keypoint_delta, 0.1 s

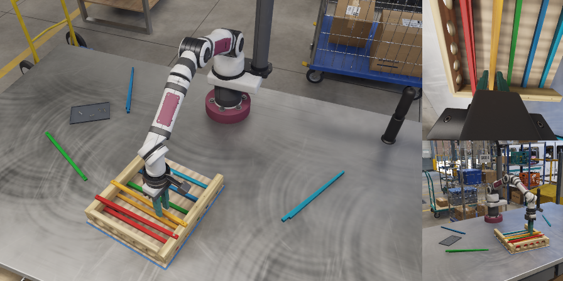R -156 908 590, -3 100 0, 56 2 83, 19. Camera 1741, -2 73 68, 100 2 0

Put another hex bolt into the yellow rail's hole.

R494485501501500502499500503
